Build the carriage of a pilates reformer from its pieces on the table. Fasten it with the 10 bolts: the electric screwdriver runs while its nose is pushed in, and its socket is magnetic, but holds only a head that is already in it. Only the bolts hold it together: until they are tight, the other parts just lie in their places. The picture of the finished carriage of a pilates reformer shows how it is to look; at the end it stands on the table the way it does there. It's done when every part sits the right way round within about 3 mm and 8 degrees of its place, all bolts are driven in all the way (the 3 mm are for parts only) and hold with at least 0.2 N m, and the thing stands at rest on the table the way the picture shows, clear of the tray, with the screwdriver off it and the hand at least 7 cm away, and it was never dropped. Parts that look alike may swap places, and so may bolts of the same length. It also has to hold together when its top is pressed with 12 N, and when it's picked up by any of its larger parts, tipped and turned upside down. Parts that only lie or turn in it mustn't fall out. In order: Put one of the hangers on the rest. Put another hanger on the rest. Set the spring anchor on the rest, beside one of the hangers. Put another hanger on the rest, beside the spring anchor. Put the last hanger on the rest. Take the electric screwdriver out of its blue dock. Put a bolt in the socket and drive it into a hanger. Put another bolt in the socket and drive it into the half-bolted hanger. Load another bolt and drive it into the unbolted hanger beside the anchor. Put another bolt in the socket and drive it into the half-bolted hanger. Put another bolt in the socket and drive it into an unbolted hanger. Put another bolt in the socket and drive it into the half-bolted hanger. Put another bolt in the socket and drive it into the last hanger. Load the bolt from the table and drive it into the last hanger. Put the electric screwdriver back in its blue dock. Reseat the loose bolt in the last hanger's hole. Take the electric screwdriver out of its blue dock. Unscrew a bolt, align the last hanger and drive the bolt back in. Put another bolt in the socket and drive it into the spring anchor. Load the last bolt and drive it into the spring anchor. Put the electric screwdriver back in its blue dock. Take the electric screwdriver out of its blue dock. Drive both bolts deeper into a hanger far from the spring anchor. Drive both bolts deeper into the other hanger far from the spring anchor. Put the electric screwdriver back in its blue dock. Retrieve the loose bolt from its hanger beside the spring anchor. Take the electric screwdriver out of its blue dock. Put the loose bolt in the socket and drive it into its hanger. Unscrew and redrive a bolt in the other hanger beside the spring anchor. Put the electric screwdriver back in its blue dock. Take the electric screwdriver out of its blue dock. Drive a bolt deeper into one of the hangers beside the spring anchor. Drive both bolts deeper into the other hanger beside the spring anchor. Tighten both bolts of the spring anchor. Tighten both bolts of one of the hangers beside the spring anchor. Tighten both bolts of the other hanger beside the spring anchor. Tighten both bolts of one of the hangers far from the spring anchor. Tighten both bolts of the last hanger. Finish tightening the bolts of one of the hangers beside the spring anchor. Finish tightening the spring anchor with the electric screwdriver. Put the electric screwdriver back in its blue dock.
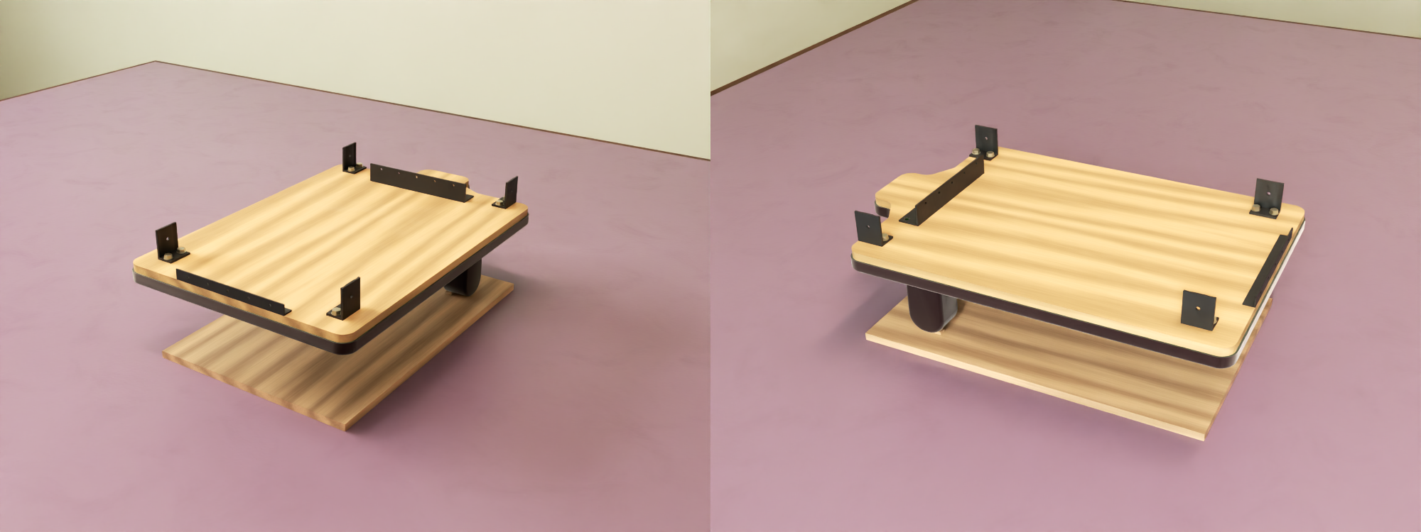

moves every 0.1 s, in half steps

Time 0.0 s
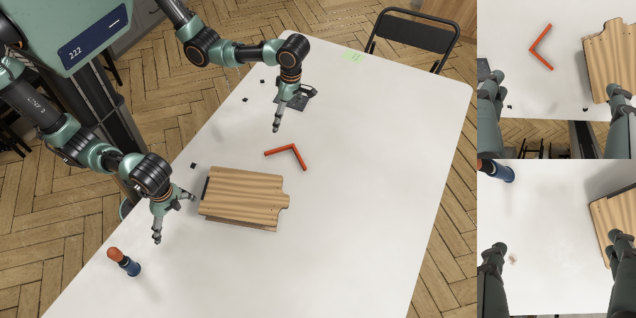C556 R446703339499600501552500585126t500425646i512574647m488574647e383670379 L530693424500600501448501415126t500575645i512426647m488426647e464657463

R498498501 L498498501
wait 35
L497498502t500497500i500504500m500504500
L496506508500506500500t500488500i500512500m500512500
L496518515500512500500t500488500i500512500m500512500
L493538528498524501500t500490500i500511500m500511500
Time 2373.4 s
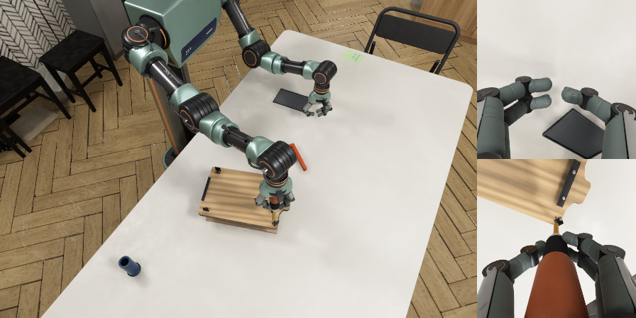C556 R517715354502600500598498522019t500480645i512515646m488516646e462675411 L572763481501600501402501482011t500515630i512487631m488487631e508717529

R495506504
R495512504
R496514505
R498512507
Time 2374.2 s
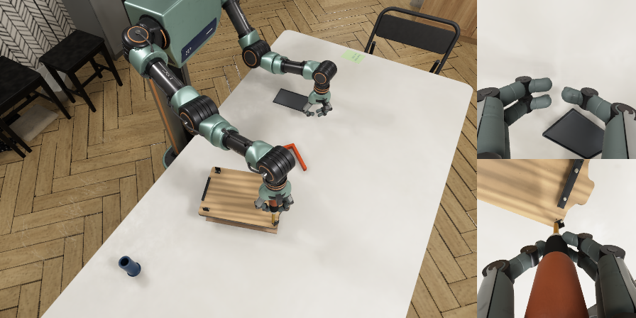C556 R517720354502600500598498522019t500480645i512515646m488516646e462678411 L572763481501600501402501482011t500515630i512487631m488487631e508717529

hold
hold
hold
hold
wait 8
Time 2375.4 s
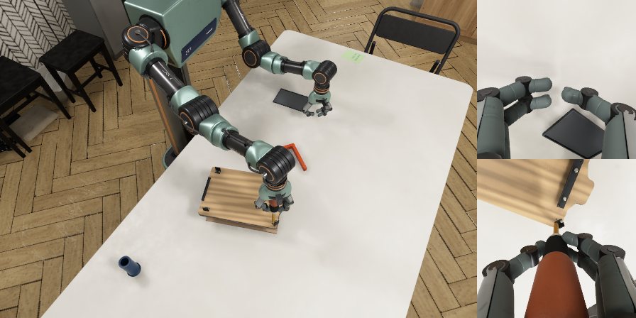C556 R517720354502600500598498522019t500480645i512515646m488516646e462677411 L572763481501600501402501482011t500515630i512487631m488487631e508717529

hold
hold
hold
hold
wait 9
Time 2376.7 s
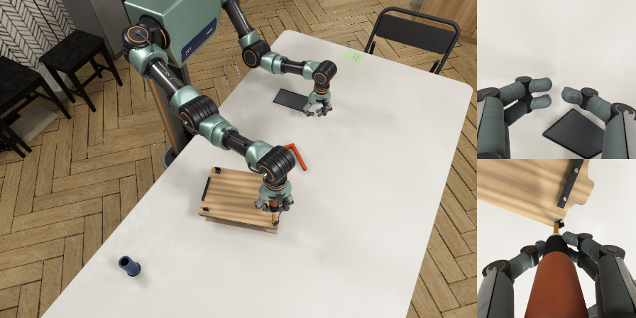C556 R517720354502600500598498522019t500480645i512515646m488516646e462677411 L572763481501600501402501482011t500515630i512487631m488487631e508717529

hold
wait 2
R498496504
R497498502
R498500501
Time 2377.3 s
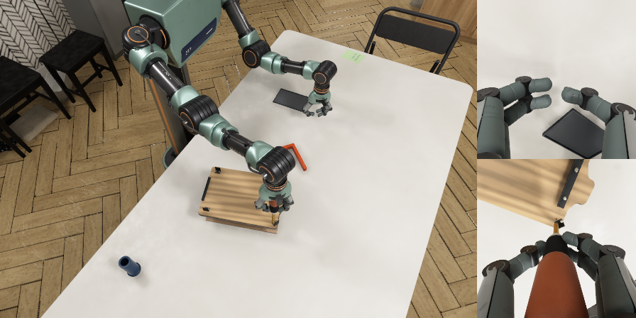C556 R517721354502600500598498522019t500480645i512515646m488516646e462677411 L572763481501600501402501482011t500515630i512487631m488487631e508717529

R497500502i500475488
R498500504
hold
hold
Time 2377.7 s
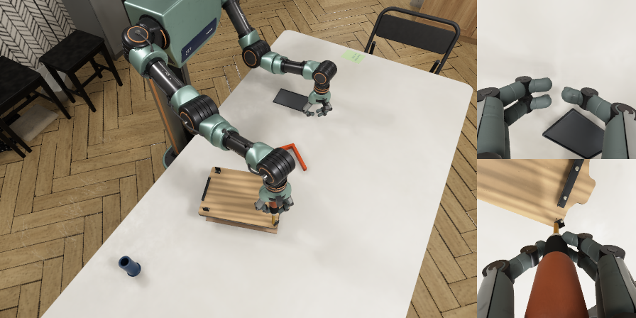C556 R517722353502600500598498522019t500480645i512515646m488516646e462677411 L572763481501600501402501482011t500515630i512487631m488487631e508717529

R499496506
hold
R496498505
R495496504
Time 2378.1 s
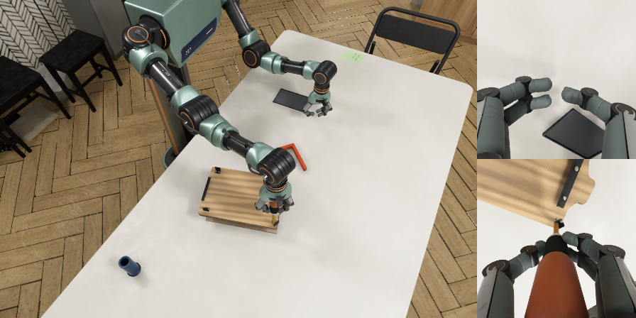C556 R517722353502600500598498522019t500480645i512515646m488516646e462677411 L572763481501600501402501482011t500515630i512487631m488487631e508717529

R497496502
R500496503
hold
R498496507
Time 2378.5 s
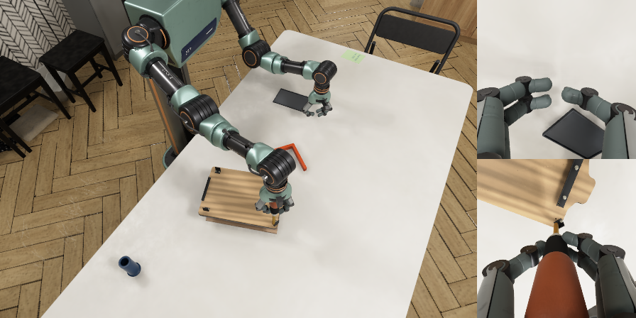C556 R517722353502600500598498522019t500480645i512515646m488516646e462676411 L572763481501600501402501482011t500515630i512487631m488487631e508717529

hold
R496496505
hold
hold
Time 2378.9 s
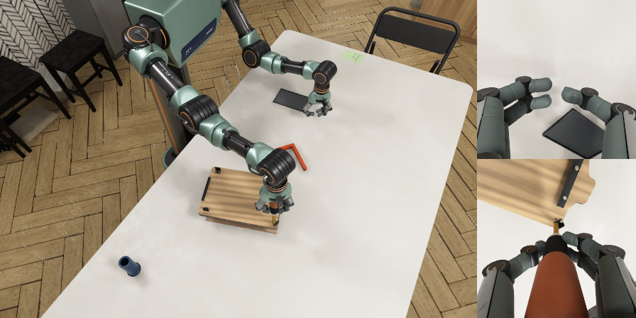C556 R517722353502600500598498522019t500480645i512515646m488516646e462677411 L572763481501600501402501482011t500515630i512487631m488487631e508717529

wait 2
R496496505
hold
R496494508
hold
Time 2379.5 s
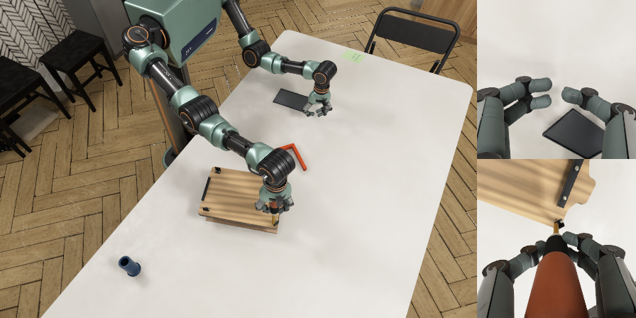C556 R517722354502600500598498522019t500480645i512515646m488516646e462678411 L572763481501600501402501482011t500515630i512487631m488487631e508717529

R496494508
R496494508
R494496509
R496496508
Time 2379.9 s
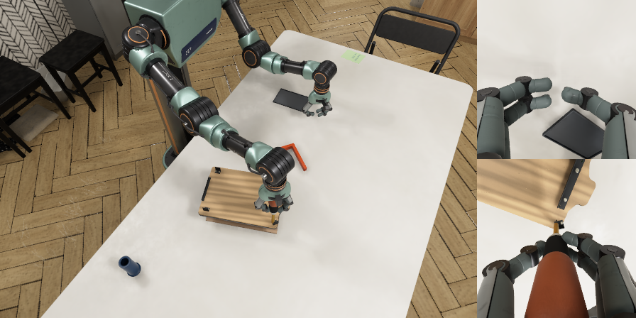C556 R517722354502600500598498522019t500480645i512515646m488516646e461679411 L572763481501600501402501482011t500515630i512487631m488487631e508717529

R497494510
R497494510
R497496510
R499496508
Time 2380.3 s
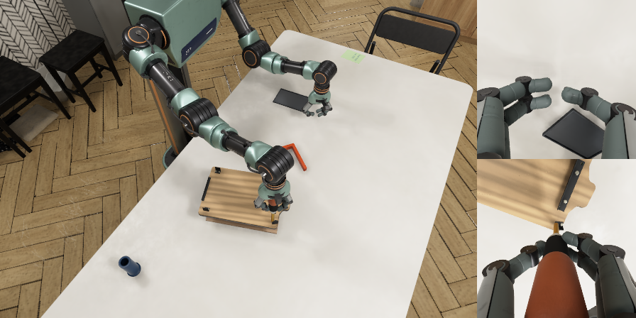C556 R517722355502600500598498522019t500480645i512515646m488516646e461681412 L572763481501600501402501482011t500515630i512487631m488487631e508717529

R499496508
R499496508
hold
hold
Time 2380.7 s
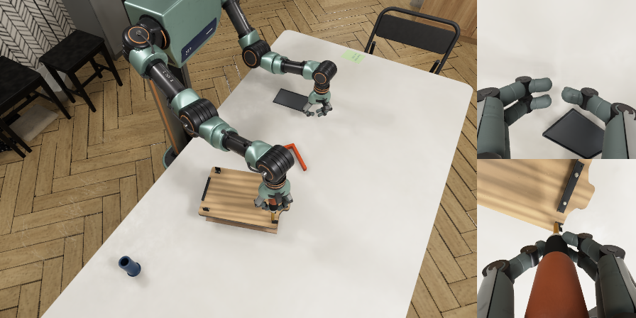C556 R517722356502600500598498522019t500480645i512515646m488516646e461682412 L572763481501600501402501482011t500515630i512487631m488487631e508717529

R498496504
hold
hold
hold
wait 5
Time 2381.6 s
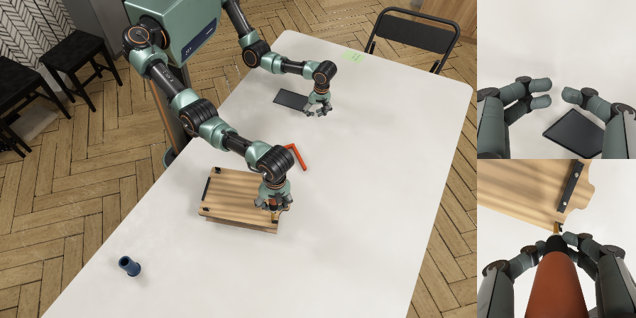C556 R517723356502600500598498522019t500480645i512515646m488516646e461682412 L572763481501600501402501482011t500515630i512487631m488487631e508717529

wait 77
Rt500531485
R496494505
hold
R496494508
R498496507t500531484
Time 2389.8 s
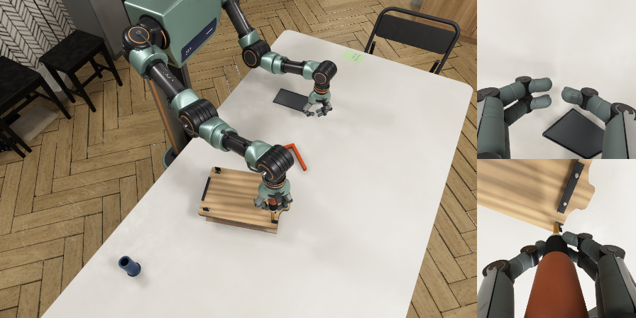C556 R517722356502600500598498522019t500480645i512515646m488516646e461682412 L572763481501600501402501482011t500515630i512487631m488487631e508717529

R498498507
R498498504
R498498504
R498498504
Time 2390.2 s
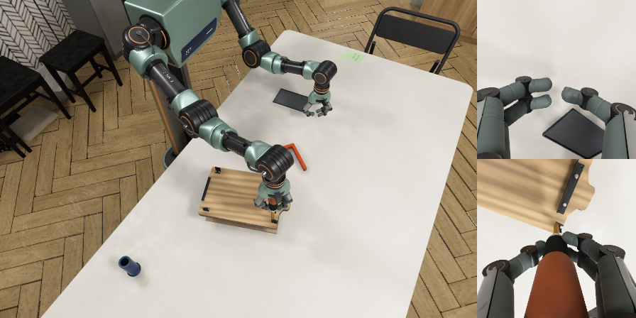C556 R517723357502600500598498522019t500480645i512515646m488516646e461683412 L572763481501600501402501482011t500515630i512487631m488487631e508717529

hold
hold
hold
hold
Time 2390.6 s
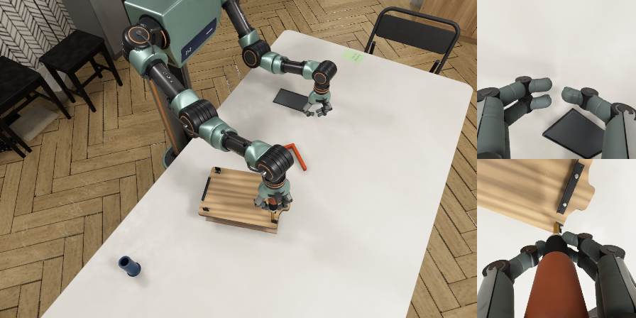C556 R517723357502600500598498522019t500480645i512515646m488516646e461683412 L572763481501600501402501482011t500515630i512487631m488487631e508717529

hold
hold
hold
hold
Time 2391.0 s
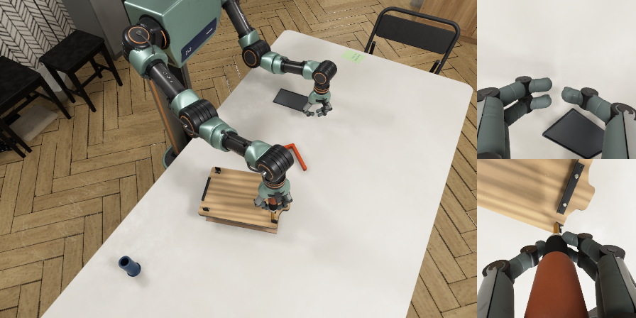C556 R517723357502600500598498522019t500480645i512515646m488516646e461683412 L572763481501600501402501482011t500515630i512487631m488487631e508716529

hold
hold
hold
hold
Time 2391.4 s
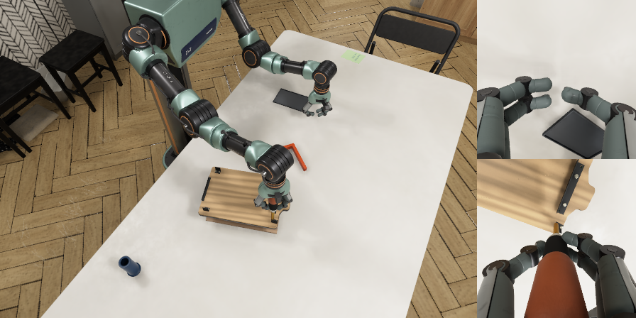C556 R517723357502600500598498522019t500480645i512515646m488516646e461683412 L572763481501600501402501482011t500515630i512487631m488487631e508716529

hold
hold
hold
hold
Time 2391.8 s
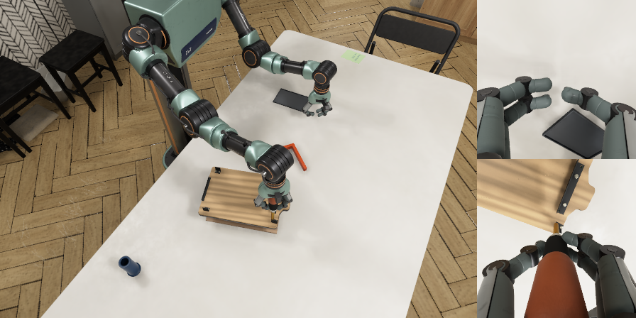C556 R517723357502600500598498522019t500480645i512515646m488516646e461683412 L572763481501600501402501482011t500515630i512487631m488487631e508716529

hold
hold
hold
hold
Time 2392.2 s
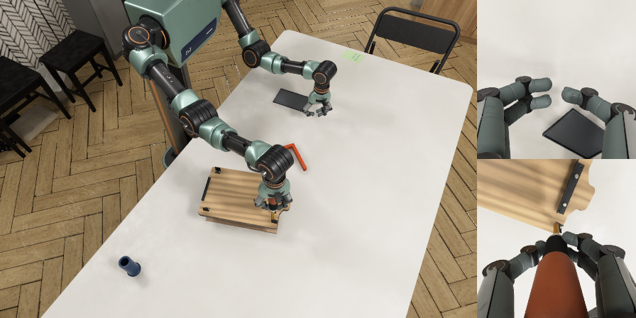C556 R517723357502600500598498522019t500480645i512515646m488516646e461683412 L572763481501600501402501482011t500515630i512487631m488487631e508716529

hold
hold
hold
hold
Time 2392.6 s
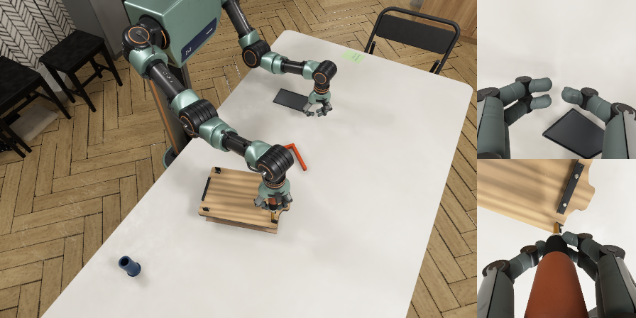C556 R517723357502600500598498522019t500480645i512515646m488516646e461683412 L572763481501600501402501482011t500515630i512487631m488487631e508716529

hold
hold
hold
hold
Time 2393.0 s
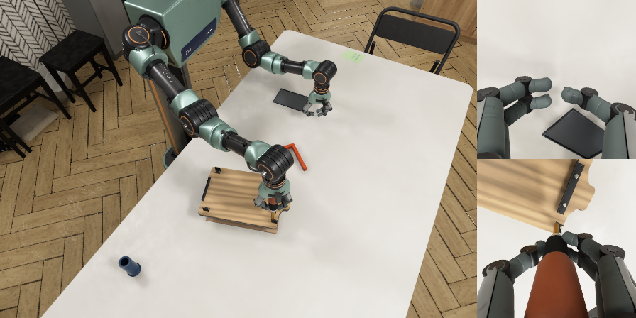C556 R517723357502600500598498522019t500480645i512515646m488516646e461683412 L572763481501600501402501482011t500515630i512487631m488487631e508716529

hold
hold
hold
hold
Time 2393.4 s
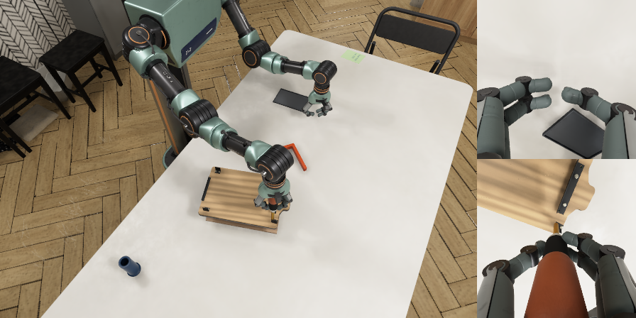C556 R517723357502600500598498522019t500480645i512515646m488516646e461683412 L572763481501600501402501482011t500515630i512487631m488487631e508716529

hold
R497496502
R496496501
R497496500
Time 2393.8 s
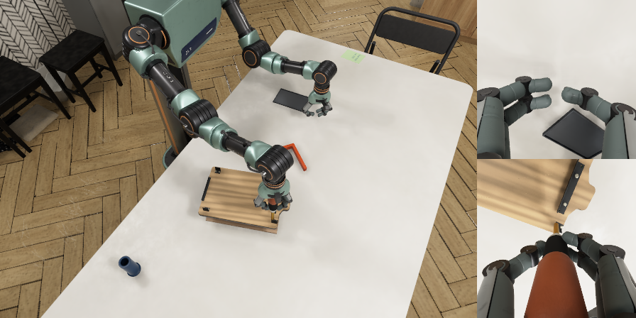C556 R517723356502600500598498522019t500480645i512515646m488516646e461683412 L572763481501600501402501482011t500515630i512487631m488487631e508717529

R497496500
R497496500
hold
R496496501500500500500
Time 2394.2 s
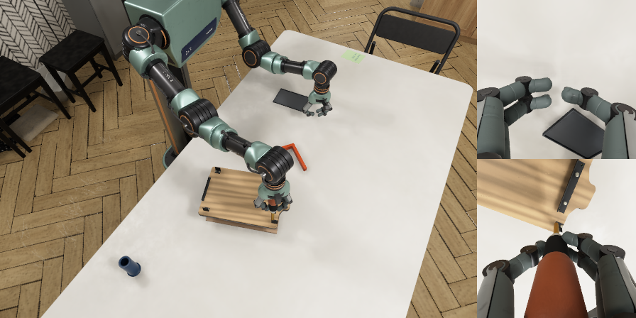C556 R517723356503600500598497522019t500480645i512515646m488516646e461682412 L572763481501600501402501482011t500515630i512487631m488487631e508717529

hold
R497496502
R498496507
hold
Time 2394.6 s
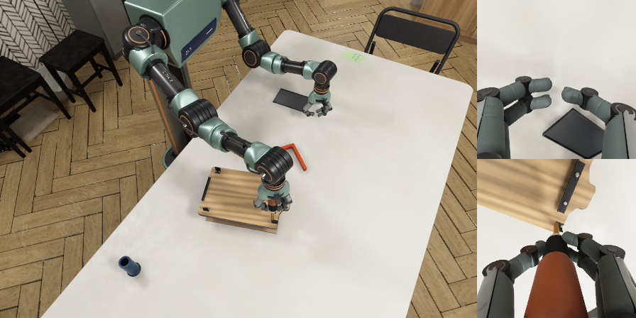C556 R516723356503600501598497522019t500480645i512515646m488516646e461682412 L572763481501600501402501482011t500515630i512487631m488487631e508717529

R499496508
hold
hold
hold
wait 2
